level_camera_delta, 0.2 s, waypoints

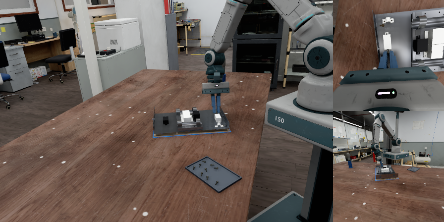R 184 451 1006, -2 95 -31, -100 -2 -1, 6. Base. Camera 497, -3 40 92, 100 7 0

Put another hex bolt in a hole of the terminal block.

R500504498500500500499 B500500500
